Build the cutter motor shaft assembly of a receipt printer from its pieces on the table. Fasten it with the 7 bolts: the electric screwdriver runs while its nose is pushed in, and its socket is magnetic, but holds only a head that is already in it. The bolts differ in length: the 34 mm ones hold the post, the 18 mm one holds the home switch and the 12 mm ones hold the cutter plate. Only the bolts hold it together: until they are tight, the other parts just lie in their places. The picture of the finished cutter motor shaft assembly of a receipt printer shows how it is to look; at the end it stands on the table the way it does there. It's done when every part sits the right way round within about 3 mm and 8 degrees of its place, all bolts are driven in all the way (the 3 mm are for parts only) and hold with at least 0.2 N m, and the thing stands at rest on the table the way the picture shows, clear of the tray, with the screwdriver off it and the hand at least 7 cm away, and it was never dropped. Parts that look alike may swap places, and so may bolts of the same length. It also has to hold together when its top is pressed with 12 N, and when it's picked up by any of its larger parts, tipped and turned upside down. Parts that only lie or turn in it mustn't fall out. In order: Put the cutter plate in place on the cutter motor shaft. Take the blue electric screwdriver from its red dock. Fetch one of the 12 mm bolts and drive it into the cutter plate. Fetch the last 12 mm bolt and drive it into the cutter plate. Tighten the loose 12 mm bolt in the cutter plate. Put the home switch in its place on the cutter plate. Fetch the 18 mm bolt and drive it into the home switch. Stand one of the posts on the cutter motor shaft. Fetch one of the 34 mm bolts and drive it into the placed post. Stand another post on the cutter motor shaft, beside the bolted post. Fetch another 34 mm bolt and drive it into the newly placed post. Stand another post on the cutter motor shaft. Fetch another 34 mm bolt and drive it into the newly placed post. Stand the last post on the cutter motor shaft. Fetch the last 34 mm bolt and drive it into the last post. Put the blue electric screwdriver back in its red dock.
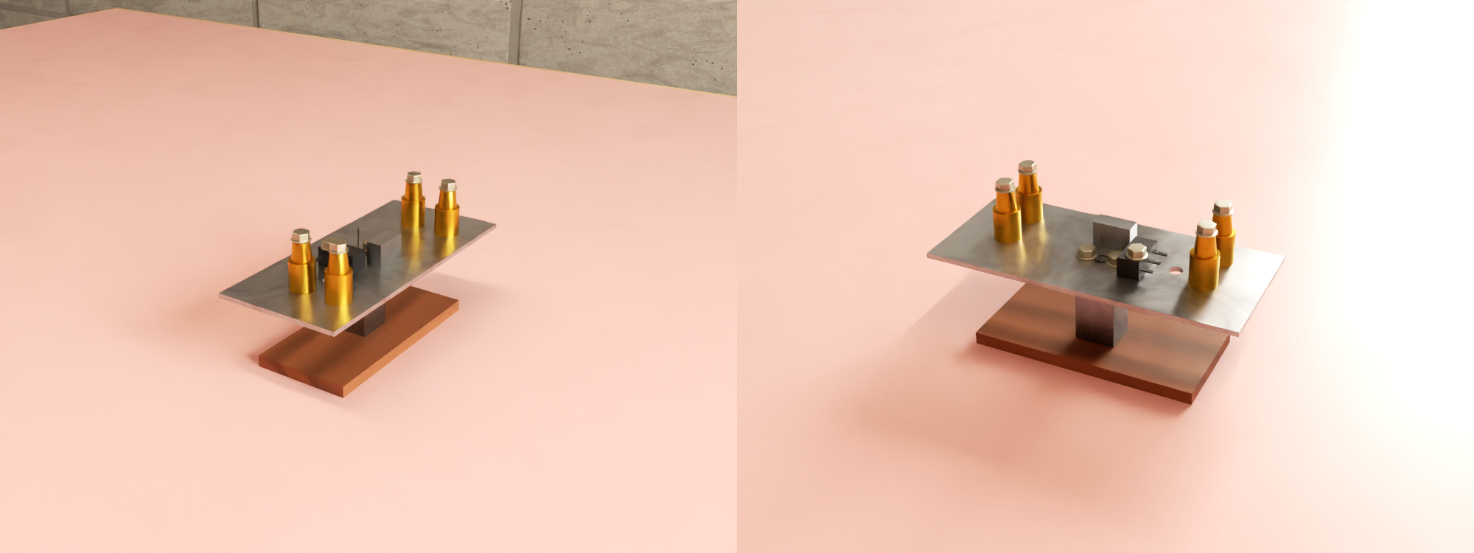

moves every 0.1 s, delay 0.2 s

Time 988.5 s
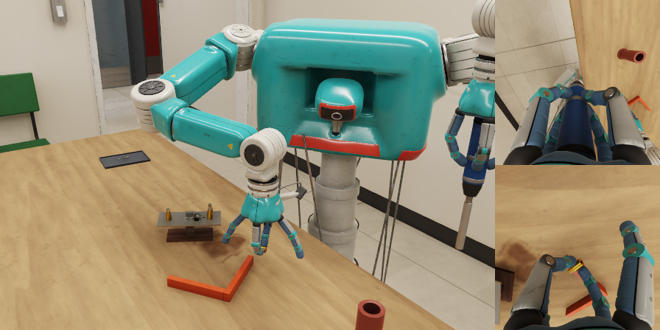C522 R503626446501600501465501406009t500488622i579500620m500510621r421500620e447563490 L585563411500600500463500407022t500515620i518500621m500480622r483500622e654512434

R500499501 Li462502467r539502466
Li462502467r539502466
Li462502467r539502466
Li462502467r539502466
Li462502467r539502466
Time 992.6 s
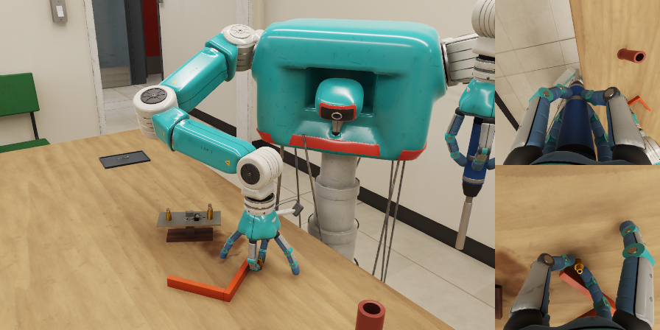C522 R503635446501600500464501407015t500485622i579500620m500513621r421500620e448567491 L585563411500600500463500407022t500515620i518500621m500480622r483500622e654512434

Ri513500492r489500493 Li462502468r539502466
Ri510500493m500503501r491500493 Li462502467r539502466
Ri507500495r492500493 Li462502467r539502466
Rt500499500i504500496r494500495 Li462502467r539502466
Li462502468r539502466
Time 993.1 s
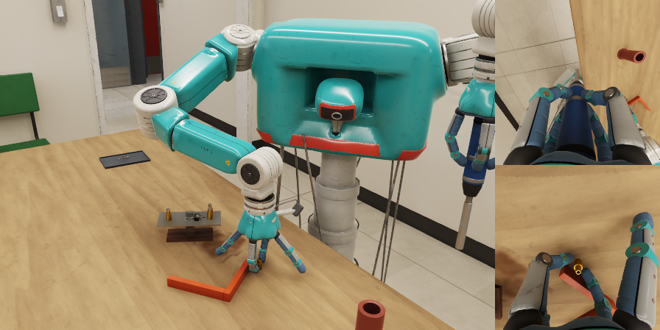C522 R503635446501600500464501407022t500482623i593500611m500518623r409500613e448567491 L585563411500600500463500407022t500515620i518500621m500480622r483500622e654512434

Ri502500498r497500497 Li462502468r539502466
Ri502500498 Li462502467r539502466
Ri502500498r498500498 Li462502467r539502466
Ri502500498r498500498 Li462502467r539502466
Rr498500498 Li462502468r539502466
Ri502500498 Li462502468r539502466
Li462502468r539502466
Rr498500498 Li462502467r539502466
Ri502500498 Li462502467r539502466
Ri502500498r498500498 Li462502468r539502466
Rr498500498 Li462502468r539502466
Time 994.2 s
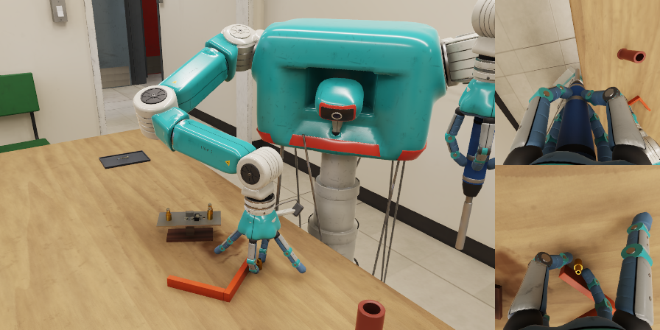C522 R503635446501600500464501407024t500481623i591500613m500519623r408500613e448567491 L585563411500600500463500407022t500515620i518500621m500480622r483500622e654512434

Rr498500498 Li462502468r539502466
Li462503467r539502466
Ri504500497 Li462503467r539502466
R501498500r496500497 Li462503468r539502466
R502497500t500504500i506500495m500495500r494500494 Li462503468r539502466
Li462503468r539502466
Rt500504500 Li462503467r539503466
Rm500497499 Li462503467r539503466
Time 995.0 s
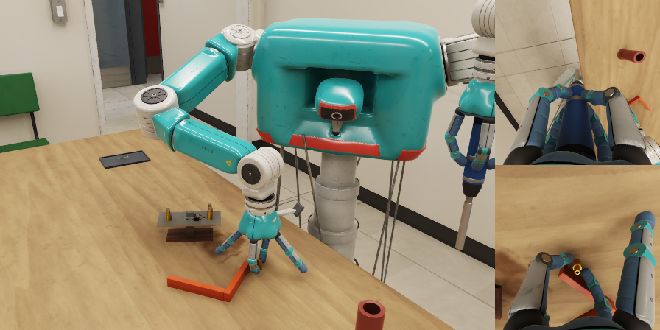C522 R503635446501600500464501407021t500483623i594500611m500517623r408500612e448567491 L585563411500600500463500407022t500515620i518500621m500480622r483500622e654512434

Rt500505498i498500501m500493497r499500499 Li462503467r539503466
Rt500505498i496500504m500493497r501500501 Li462503468r539503466
Rt500504498i495500504r502500502 Li462503468r539503466
Ri495500504r502500502 Li462503467r539503466
Rt500503499i495500504m500496498 Li462503467r539503466
Ri495500504r502500502 Li462503467r539503466
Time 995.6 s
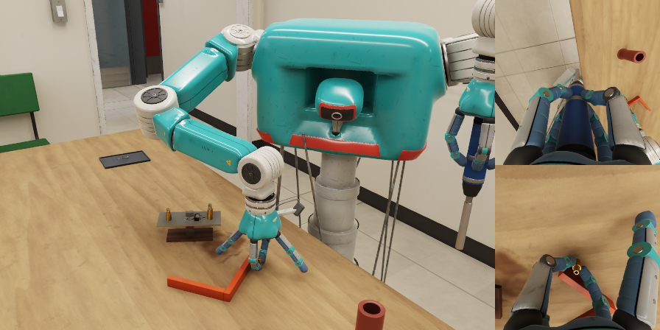C522 R503635446501600500464501407009t500488622i593500612m500511622r409500613e448567491 L585563411500600500463500407022t500515620i518500621m500480622r483500622e654512434

Ri495500503 Li462503467r539503466
Ri497500502 Li462503467r539503466
Ri499500500m500495498 Li462503467m499538470r539503466
Ri498500501r501500500 Li462503467m499538470r539503466
Rr501500501 Li462503467m499538470r539503466
Ri496500502r502500501 Li462503467m499538470r539503466
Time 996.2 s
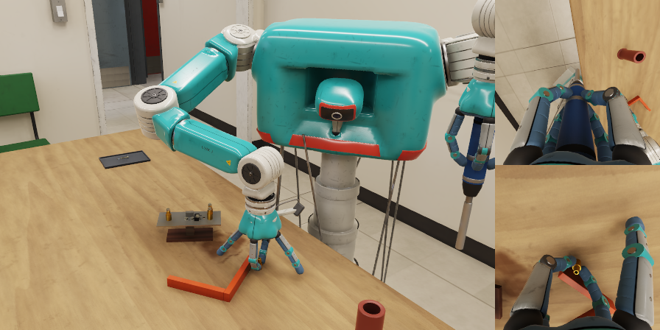C522 R503635446501600500464501407009t500488622i585500617m500511622r412500615e448567491 L585563411500600500463500407022t500515620i518500621m500480622r483500622e654512434

Rt500504498r503500502 Li462503467m499538470r539503466
Rr501500501 Li462503467m499538470r539503466
Rr502500501 Li462503467m499538470r539503466
Li462503467m499538470r539503466
Rr500500499 Li462503467m499538470r539503466
Rr501500500 Li462503467m499538470r539503466
Rr503500501 Li462503467m499538470r539503466
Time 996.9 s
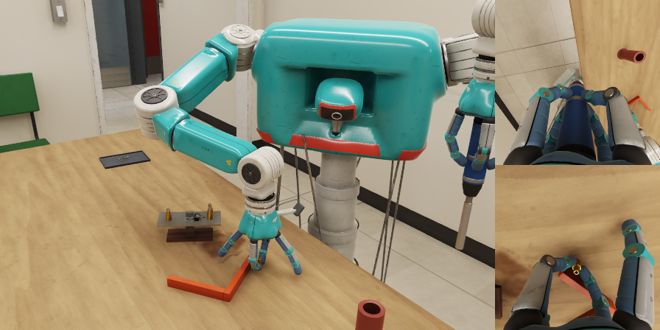C522 R503635446501600500464501407009t500488622i581500619m500510622r416500618e448567491 L585563411500600500463500407022t500515620i518500621m500480622r483500622e654512434

Li462503467m499538470r539503466
Li462503467m499538470r539503466
Rr501500501 Li462503467m499538470r539503466
Li462503467m499538470r539503466
Li462503467m499538470r539503466
Li462503467m499538470r539503466
Li462503467m499538470r539503466
Li462503467m499538470r539503466
Li462503467m499538470r539503466
Li462503467m499538470r539503466
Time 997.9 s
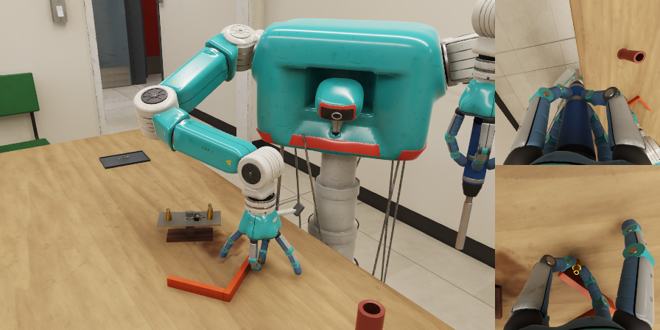C522 R503635446501600500464501407009t500488622i581500619m500510622r419500619e448567491 L585563411500600500463500407022t500515620i518500621m500480622r483500622e654512434

Li462503467m499538470r539503466
Li462503467m499538470r539503466
Li462503467m499538470r539503466
Li462503467m499538470r539503466
Li462503467m499538470r539503466
Li462503467m499538470r539503466
Li462503467m499538470r539503466
Li462503467m499538470r539503466
Li462503467m499538470r539503466
Li462503467m499538470r539503466
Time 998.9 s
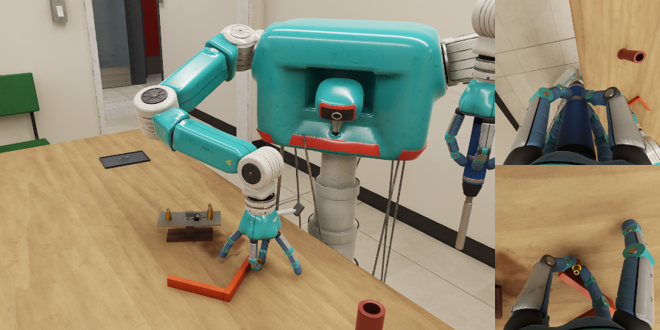C522 R503635446501600500464501407009t500488622i581500619m500510622r419500619e448567491 L585563411500600500463500407022t500515620i518500621m500480622r483500622e654512434

Li462503467m499538470r539503466
Li462503467m499538470r539503466
R500494501 L499500499i462503467m499538470r539503466
R499486502 L497507496i462503467m499538470r539503466
R495477504500501500500 L494517492i462503467m499538470r539503466
R487469510500504500500 L489526488501500500500i462503467m499538470r539503466
R476469517500507500500 L486533485i462503467m499538470r539503466
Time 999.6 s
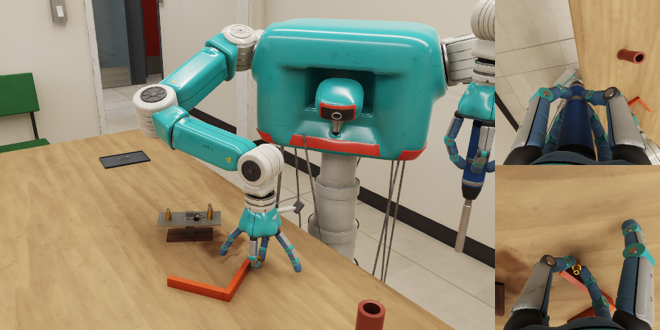C522 R503632446501600500464501407009t500488622i581500619m500510622r419500619e448566491 L585565410500600500463500407022t500515620i518500621m500480622r483500622e653513433

R466478524500509500500 L483539483i462503467m499538470r539503466
R460486529501510500500 L484540483i462503467m499538470r539503466
R458488531501511500500 L487537485500500500500i462503467m499538470r539503466
R457489533500512500500e467485542 L491532489i462503467m499538470r539503466
R456489533500512500500 L495524494500500501500i462503467m499538470r539503466
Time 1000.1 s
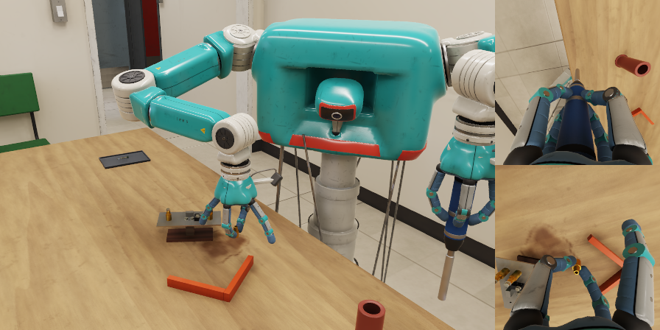C522 R489620456501600500452501412009t500488622i581500619m500510622r419500619e433559502 L577585401501600502463502407022t500515620i518500621m500480622r483500622e644523426

R456490534500511500500 L498516498i462503467m499538470r539503466
R457490533500511500500 L499509500i462503467m499538470r539503466
R460492529501511500500 L500503501i462503467m499538470r539503466
R464494526501509500500 L500501501i462503467m499538470r539503465
R473498520500507500500 Li462503467m499538470r539503465
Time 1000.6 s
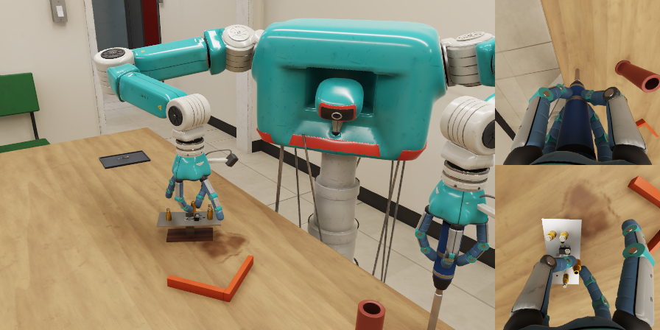C522 R465615474501600500434501425009t500488622i581500619m500510622r419500619e417550528 L574598398500600502463502407022t500515620i518500621m500480622r483500622e640530424

R483502512 L500498501i462503467m499538470r539503466
R492504506500502501500 Li462503467m499538470r539503466
R497502502 Li462503467m499538470r539503466
Li462503467m499538470r539503465
Rt500503499 Li462503467m499538470r539503465
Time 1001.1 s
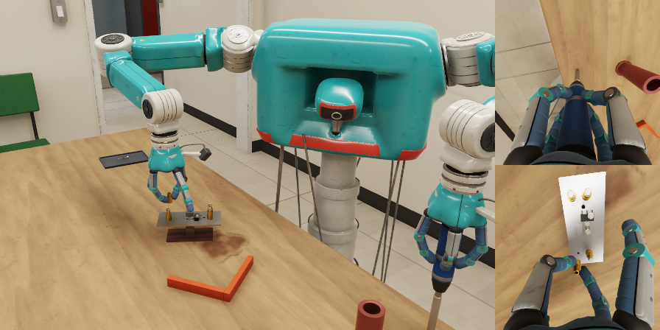C522 R452615482501600500426501433009t500488622i581500619m500510622r419500619e414544542 L574599398500600502463502407022t500515620i518500621m500480622r483500622e639531424

Li462503467m499538470r539503465
Li462503467m499538470r539503466
Li462503467m499538470r539503466
Rt500504498 Li462503467m499538470r539503466
Li462503467m499538470r539503465
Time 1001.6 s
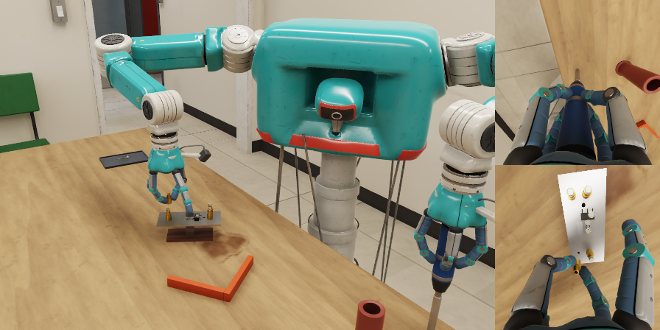C522 R452616483501600500425501433009t500488622i581500619m500510622r419500619e414545542 L574599398500600502463502407022t500515620i518500621m500480622r483500622e639531424

Li462503467m499538470r539503465
Rm500495498 Li462503467m499538470r539503465
Li462503467m499538470r539503466
Li462503467m499538470r539503466
Li462503467m499538470r539503465
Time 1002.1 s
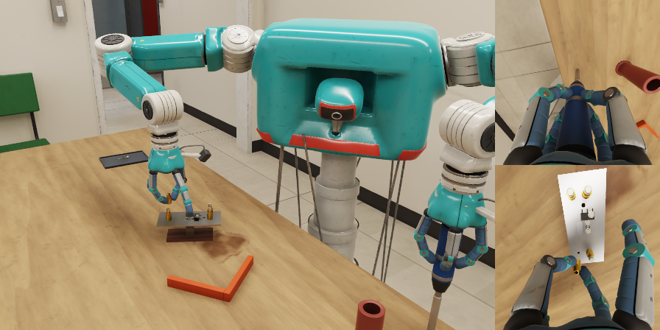C522 R452616482501600500425501433009t500488622i581500619m500511622r419500619e414545542 L574599398500600502463502407022t500515620i518500621m500480622r483500622e639531424

Rm500494497 Li462503467m499538470r539503465
Li462503467m499538470r539503465
Li462503467m499538470r539503466
Li462503467m499538470r539503466
Li462503467m499538470r539503465
Li462503467m499538470r539503465
Li462503467m499538470r539503465
Li462503467m499538470r539503465
Li462503467m499538470r539503465
Li462503467m499538470r539503465
Li462503467m499538470r539503465
Li462503467m499538470r539503465
Li462503467m499538470r539503465
Li462503467m499538470r539503465
Li462503467m499538470r539503465
Li462503467m499538470r539503465
Li462503467m499538470r539503465
Li462503467m499538470r539503465
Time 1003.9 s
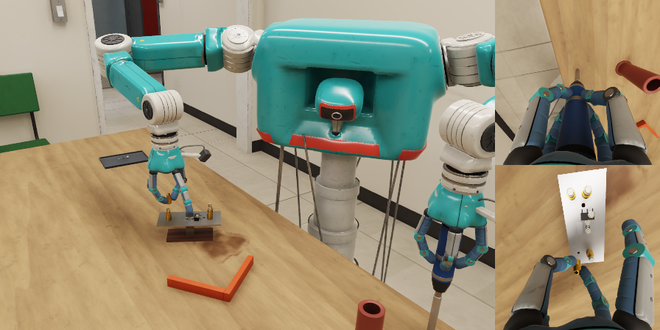C522 R452616482501600500425501433009t500488622i581500619m500510622r419500619e414545542 L574599398500600502463502407022t500515620i518500621m500480622r483500622e639531424

Li462503467m499538470r539503465
Li462503467m499538470r539503465
Li462503467m499538470r539503465
R500500501 Li462503467r539503465
R500508500 Li462503467r539503465
R500514499 Li462503467r539503465
R499514499 Li462503467m499538471r539503466
R500510500 Li462503467m499538471r539503466
R500505500 Li462503467r539503465
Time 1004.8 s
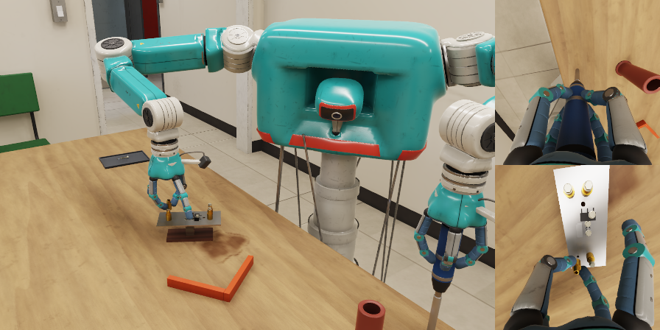C522 R452620482501600500425501433009t500488622i581500619m500510622r419500619e414547541 L574599398500600502463502407022t500515620i518500621m500480622r483500622e639531424

R500501500 Li462503467m499538470r539503465
R500500501 Li462503467m499538470r539503465
R500499501 Li462503467m499538471r539503466
Li462503467m499538471r539503466
R500498500 Li462503467m499538471r539503466
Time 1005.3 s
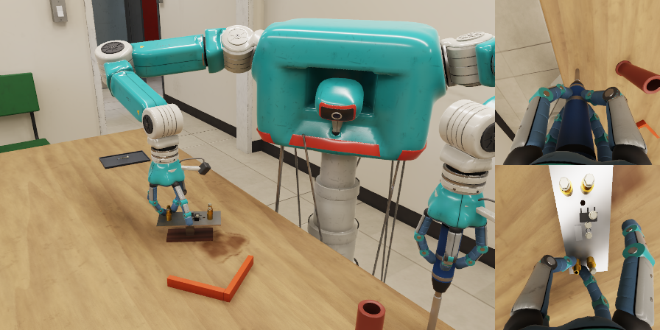C522 R451623482501600500425501433008t500488622i581500619m500510622r419500619e414549541 L574599398500600502463502407022t500515620i518500621m500480622r483500622e639531424

R500499500 Li462503467r539503465
Li462503467r539503465
R501499501 Li462503467r539503465
R501499501t500502499m500496498 Li462503467m499538471r539503466
Rt500501500m500499500 Li462503467m499538471r539503466
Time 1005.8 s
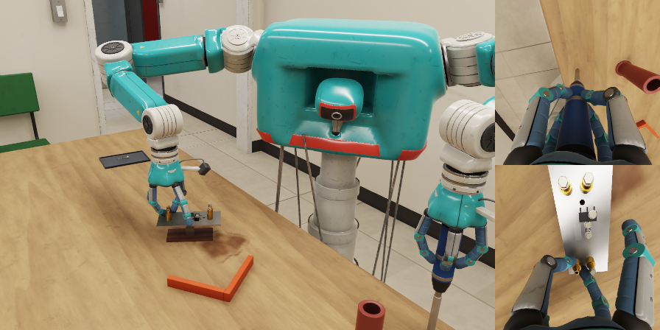C522 R451623482501600500425501433008t500488622i581500619m500510622r419500619e414549541 L574599398500600502463502407022t500515620i518500621m500480622r483500622e639531424

Rt500499500m500501500 Lt500475482i462503467m499538471r539503466
Rt500497500m500503500 Li462503467m499538471r539503466
Rt500496500m500503500 Li462503467r539503465
Rt500497500 Li462503467r539503465
Ri503500499m500502500r497500498 Li462503467m499538471r539503466
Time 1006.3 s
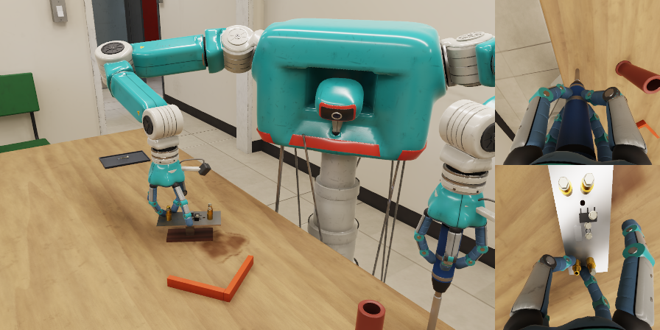C522 R451624482501600500425501433012t500487622i581500619m500512622r419500619e414549541 L574599398500600502463502407022t500515620i518500621m500480622r483500622e639531424

Rt500499500i508500495m500503500r491500495 Li462503467m499538471r539503466
Ri510500493m500503501r489500493 Li462503467m499538471r539503466
Rt500499501i510500493r490500493 Li462503467r539503465
Ri508500494 Li462503467r539503465
Ri505500496r497500497 Li462503467m499538471r539503466
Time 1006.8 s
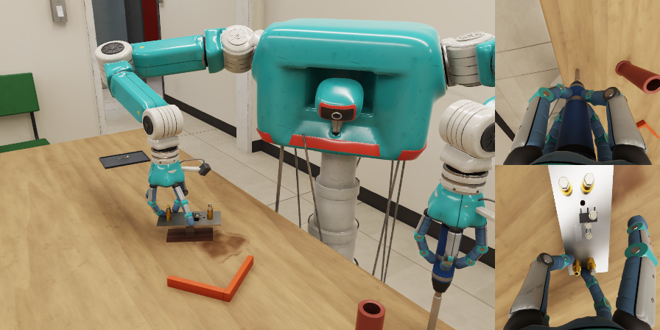C522 R451624482501600500425501433018t500484622i589500614m500516623r410500614e414549541 L574599398500600502463502407022t500515620i518500621m500480622r483500622e639531424

Ri502500498r497500497 Li462503467m499538471r539503466
Ri502500498 Li462503467m499538471r539503466
Rr498500498 Li462503467m499538471r539503466
Rr497500498 Li462503467m499538471r539503466
Li462503467m499538471r539503466
Ri503500497 Li462503467m499538471r539503466
Rr497500497 Li462503467m499538471r539503466
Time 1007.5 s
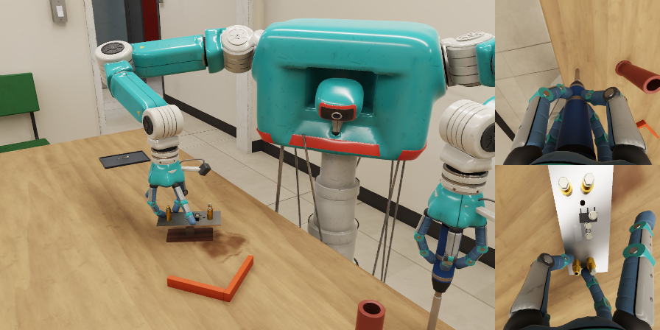C522 R451624482501600500425501433020t500483623i594500611m500517623r410500613e414549541 L574599398500600502463502407022t500515620i518500621m500480622r483500622e639531424

Rr497500497 Li462503467m499538471r539503466
Rr497500497 Li462503467m499538471r539503466
Rr498500498 Li462503467m499538471r539503466
Li462503467m499538471r539503466
Li462503467m499538471r539503466
Li462503467m499538471r539503466
Rr496500497 Li462503467m499538471r539503466
Li462503467m499538471r539503466
Li462503467m499538471r539503466
Rr497500497 Li462503467m499538471r539503466
Rr497500497 Li462503467m499538471r539503466
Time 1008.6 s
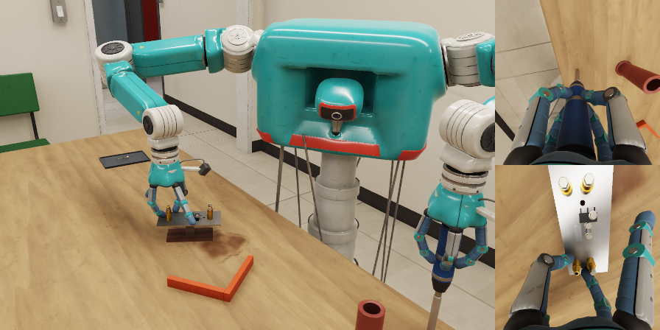C522 R451624482501600500425501433020t500483623i594500611m500517623r408500613e414549541 L574599398500600502463502407022t500515620i518500621m500480622r483500622e639531424

Rr497500497 Li462503467m499538471r539503466
Rr498500498 Li462503467m499538471r539503466
Li462503467m499538471r539503466
Li462503467m499538471r539503466
Rr498500498 Li462503467m499538471r539503466
Rr498500498 Li462503467m499538471r539503466
Rr498500498 Li462503467m499538471r539503466
Li462503467m499538471r539503466
Li462503467m499538471r539503466
Rr496500497 Li462503467m499538471r539503466
Li462503467m499538471r539503466
Li462503467m499538471r539503466
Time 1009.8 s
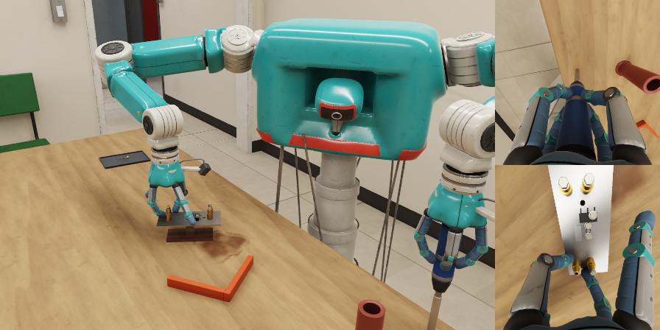C522 R451624482501600500425501433020t500483623i594500611m500517623r410500614e414549541 L574599398500600502463502407022t500515620i518500621m500480622r483500622e639531424

Rr497500497 Li462503467m499538471r539503466
Rr497500497 Li462503467m499538471r539503466
Rr497500497 Li462503467m499538471r539503466
Rr498500498 Li462503467m499538471r539503466
Li462503467m499538471r539503466
Li462503467m499538471r539503466
Rr498500498 Li462503467m499538471r539503466
Rr498500498 Li462503467m499538471r539503466
Rr498500498 Li462503467m499538471r539503466
Li462503467m499538471r539503466
Li462503467m499538471r539503466
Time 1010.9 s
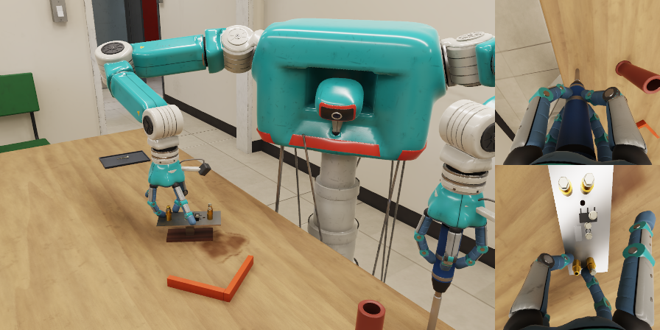C522 R451624482501600500425501433020t500483623i594500611m500517623r410500614e414549541 L574599398500600502463502407022t500515620i518500621m500480622r483500622e639531424

Rr496500497 Li462503467m499538471r539503466
Li462503467m499538471r539503466
Li462503467m499538471r539503466
Rr497500497 Li462503467m499538471r539503466
R500497501r497500497 L500496501i462503467m499538471r539503466
R500491501r497500497 L500491501i462503467m499538471r539503466
R500483501r498500498 L500483501i462503467m499538471r539503466e500490501
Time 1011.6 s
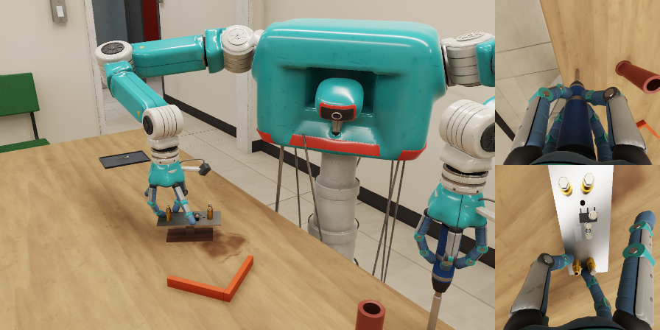C522 R451624482501600500425501433020t500483623i594500611m500517623r407500611e414549541 L574599398500600502463502407022t500515620i518500621m500480622r483500622e639531424

R501477501 L500476501i462503467m499538471r539503466
R501476501 L500475501i462503467m499538471r539503466
R501480500r498500498 L500480501i462503467m499538471r539503466
R500487500r496500496 L500486501i462503467m499538471r539503466
R500493501 L501491501i462503467m499538471r539503466
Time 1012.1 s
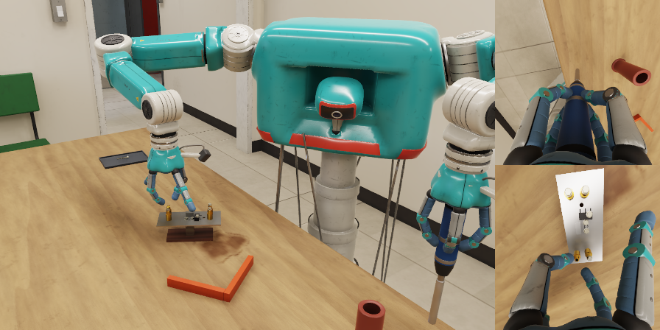C522 R452614482500600500426500433020t500483623i594500611m500517623r408500612e414545542 L574591398500600502463502407022t500515620i518500621m500480622r483500622e640526425

Li462503467m499538471r539503466
Li462503467m499538471r539503466
L500498501i462503467m499538471r539503466
Li462503467m499538471r539503466
Li462503467m499538471r539503466 B500500498
R500499503 L497497501500501500500i462503467m499538471r539503466 B500500492
R497499508500502499500 L491497500500502500500i462503467m499538471r539503466 B500500481
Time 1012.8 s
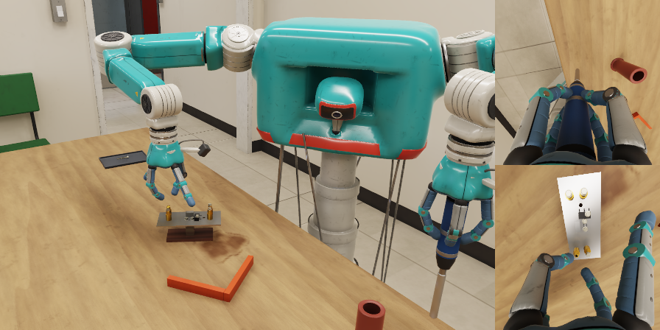C522 R452612482501600500425501433020t500483623i594500611m500517623r408500612e414543542 L574588398500600502463502407022t500515620i518500621m500480622r483500622e640525425

R493498515500504499500 L482497500500503500500i462503467m499538471r539503466 B500500468
R492498520500505500500 L477497501500505500500i462503467m499538471r539503466 B500499458
R492499521500505500500 L476497502500505500500i462503467m499538471r539503466 B500497449
R492499519500504500500 L478498503500504500500i462503467m499538471r539503466 B500496441
R493499518500504500500 L479497505499504500500i462503467m499538471r539503466 B500494435
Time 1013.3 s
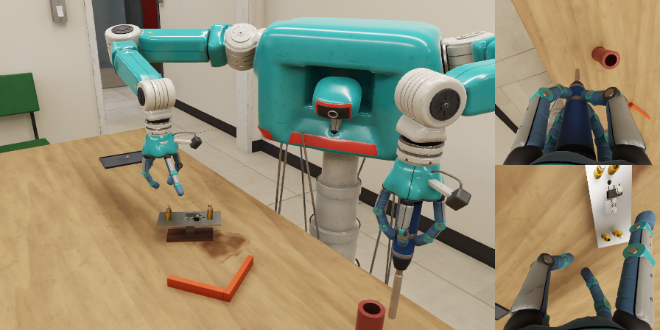C522 R446612499501600500416501446020t500483623i594500611m500517623r408500612e416540559 L553588397500600502449502414022t500515620i518500621m500480622r483500622e625526417

R495499516500503500500 L481497506499503500500i462503467m499538471r539503466 B500491431
R496499514500502500500 L484497506500502500500i462503467m499538471r539503465 B500489428
R496498512500502500500 L487498506500502500500i462503467m499538471r539503465 B500487426
R496498509 L492497506i462503467m499538471r539503465 B499484429
R496499504 L497498505i462503467m499537471r539503465 B498481434
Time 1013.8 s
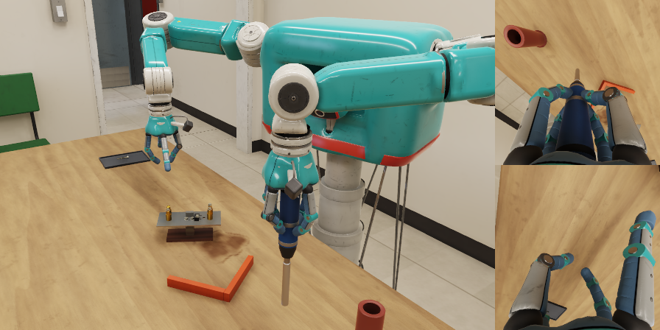C522 R441612538501600500403501477020t500483623i594500611m500517623r408500612e432535602 L508588407501600502424502435022t500515620i518500621m500480622r483500622e584527405

R496498501500499500500 L501498502i462503467m499537471r539503465 B497478434
R496498501 L501498503500499500500i462503467m499537471r539503465 B497475437
R496499501500499500500 Li462503467m499537471r539503465 B497473440
R496499500500498500500 L503497502500498500500i462503467m499537471r539503466 B497470449
R494498495500497500500e495501494 L507498497500497500500i462503467m499537471r539503465 B497468457
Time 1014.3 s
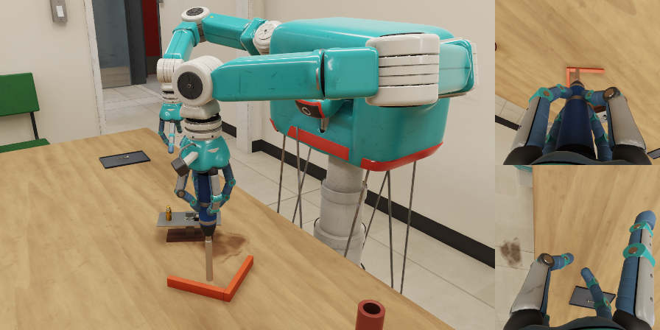C522 R445612569501600499400501503020t500483623i594500611m500517623r408500612e458533633 L477588425502600501409502458022t500515620i518500621m500480622r483500622e548527402

R494498491500497500500 L510498494500497501500i462503467m499537471r539503465 B498466462
R494498492500497500500 L510497495500497501500i462503467m499537471r539503465 B499465469
R493499491500497500500 L511496494500497500500i462503467m499537471r539503465 B500463482
R493498486500496500500 L515497489500496499500i462503467m499537471r539503465
R495497487500496501500 L515497490500496500500i462503467m499537471r539503465e512495492
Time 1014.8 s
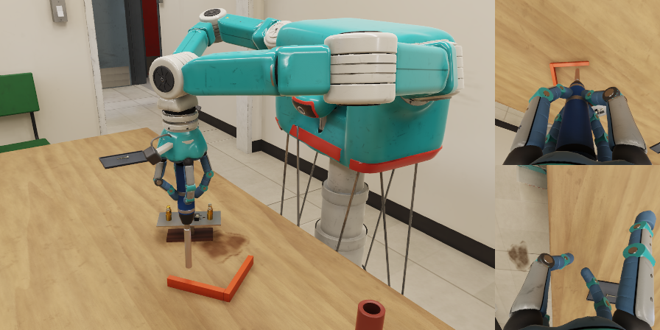C522 R448612578502600499400502509020t500483623i594500611m500517623r408500612e472535643 L469588432501600501407502464022t500515620i518500621m500480622r483500622e534526401

R497498492 L510498494500497500500i462503467m499537471r539503466
R498499496500499500500 L504498498i462503467m499537471r539503466
R499499497500499500500 L502497499i462503467m499537471r539503465
R500499498 L503497499500499500500i462503467m499537471r539503465
R500499498500499500500 L504497498i462503467m499537471r539503465
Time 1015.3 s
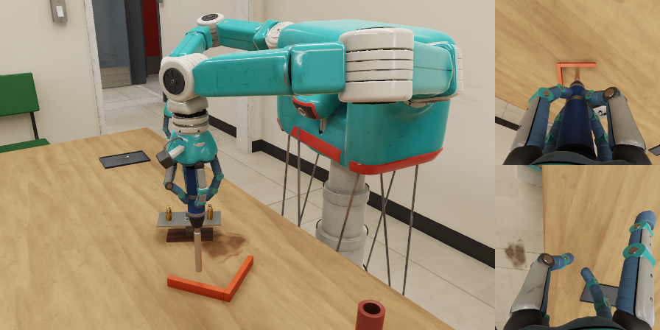C522 R446612575501600499400501505020t500483623i594500611m500517623r408500612e470538641 L474589429502600501408502460022t500515620i518500621m500480622r483500622e538525398

R499499497 L504498498i462503467m499537471r539503465
R500499498500499500500 L503498498i462503467m499537471r539503465
R500498499 L502498499500499500500i462503467m499537471r539503465
R501499501r497500497 L500497501500500500500i462504467m499537471r539503465 B500500500
R501499501500501500500t500496501m500504501 L500497502i462504467m499537471r539503465
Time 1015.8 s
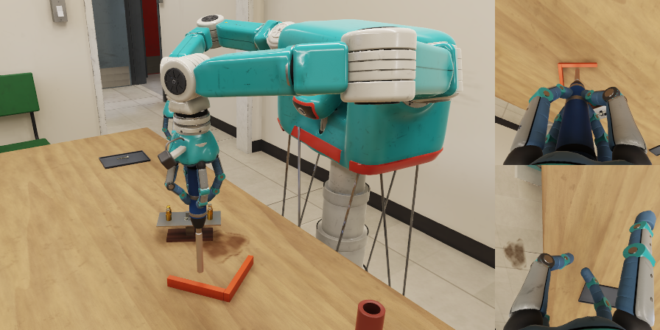C522 R446612574501600499400501504020t500483623i594500611m500517623r408500612e469539640 L475588429502600501408502460022t500515620i518500621m500480622r483500622e539525397

Rt500482505m500518505 L502496505i462504467m499537471r539503465
R497499494500499500500t500464505m500538505 L504499495500498500500i462504467m499537471r539503465
R496499493500498500500t500455500m500549500r494500495 L504500494i462504467m499537471r539503465
R501497501t500460495m500541495 L503496501i462504467m499537471r539503465
R504498506500501500500i503500497 L500495506500501501500i462504467m499537471r539503465
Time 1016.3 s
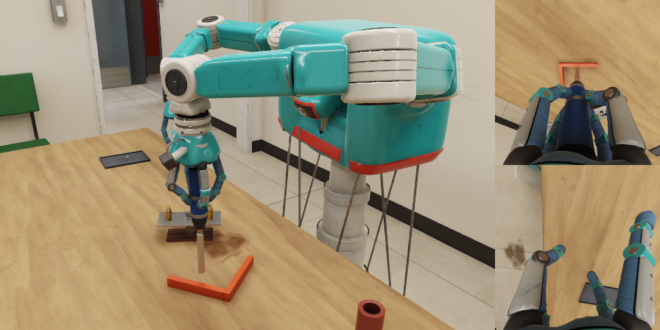C522 R445613573502600500400502504066t500460629i594500611m500539629r409500613e470540640 L475589428502600502409503459022t500515620i518500621m500480622r483500622e539525397

R503499504r498500498 L497497504500502500500i462504467m499537471r539503465
R501499502500501500500 L497499501i462504467m499537471r539503465
L499498501i462504467m499537471r539503465
Rm500501500 Li462504467m499537471r539504465
Li462504467m499537471r539504465
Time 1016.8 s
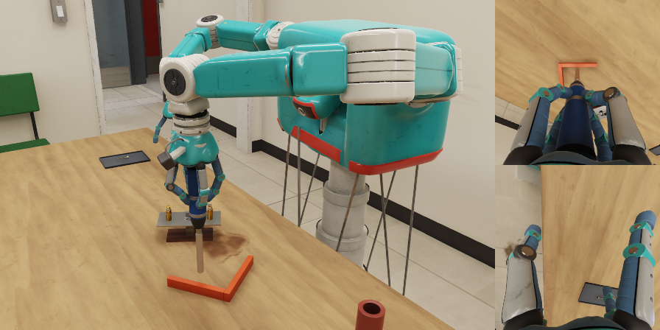C522 R446612574502600499400502505126t500428623i594500611m500572623r404500609e469539640 L475589429502600502408503460022t500515620i518500621m500480622r483500622e539525397

Li462504467m499537471r539504465
R501499500 Li462504467m499537471r539504465
Li462504467m499537471r539504465
Li462504467m499537471r539504465
L501497500i462504467m499537471r539504465
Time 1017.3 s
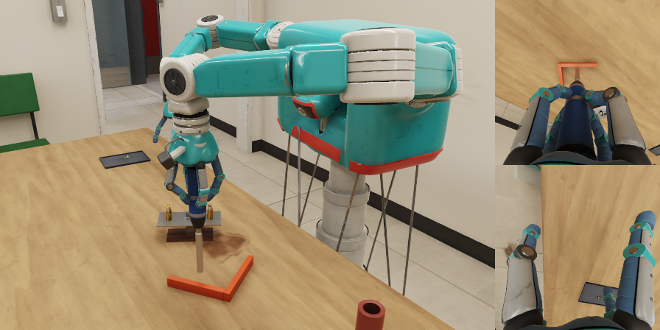C522 R446612574501600499400501505126t500427623i594500611m500573623r404500608e469539640 L475589429502600502408503460022t500515620i518500621m500480622r483500622e538525397

R499498501500498500500t500507500i502500498m500493500 L500496502i462504467m499537471r539504465
R496499503500494500500t500513500m500488500 L498493508502500500500i462504467m499537471r539504465
R490500505500489500500t500512500m500488500 L494488517505500500500i462504467m499537472r539504466
R484502508500483500500t500510500m500489500 L490483526507500499500i462504467m499537472r539504466
R479503510500477500500t500507500i503500497m500489500 L487479532509500498500i462504467m499537471r539504465
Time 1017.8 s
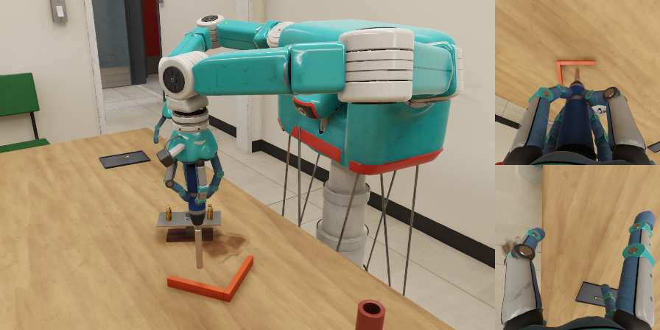C522 R444613574502600500400502498114t500436623i593500611m500564624r404500608e469539640 L474587431502600504408504460022t500515620i518500621m500480622r483500622e538525398

R474503511500472501500m500489500 L485477536510500498500i462504467m499537471r539504465
R472503512500470501500t500505500m500489500 L484477537511499498500i462504467m499537472r539504466
R472504513500469500500t500505500m500489499 L485477536511499498500i462504467m499537472r539504466
R472504513500469500500t500507500m500489496 L485476536511500498500i462504467m499537472r539504466
R472503512500469501500t500508500m500488493 L485476537512500498500i462504467m499537472r539504466
